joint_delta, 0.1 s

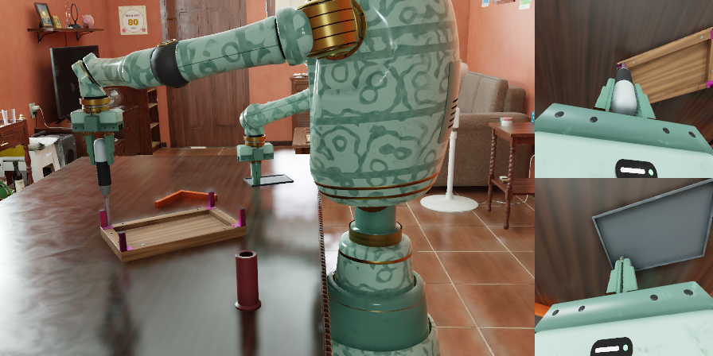R joints 42 48 -58 82 84 -88 -73, 455 -347 15, 0 1 -100, -79 -61 0, 2. L joints 83 12 -75 36 106 -103 -17, 636 185 196, 1 -2 -100, -95 -30 0, 32. Torso joints 370. Base. Camera -227 1250 483, 36 -90 -26, -93 -37 -3

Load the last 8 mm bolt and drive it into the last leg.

R501498500496500500498499 L496497500491497508491491 B500500500
